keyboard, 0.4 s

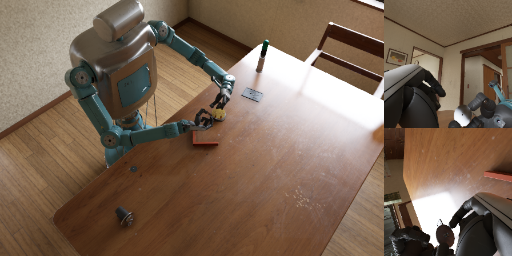R 97 1101 950, 60 -33 73, 58 81 -12, 17, tips 17 25 106, 17 69 107, 6 45 63. L 117 1092 969, -62 34 -71, -40 64 65, 29, tips 16 -17 107, 16 -77 108, 6 -43 74. Base. Camera 2031, 1 79 61, 100 -1 0

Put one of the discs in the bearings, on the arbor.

R> d3 r2 w2 i1 e1 x15 L> r1 l1
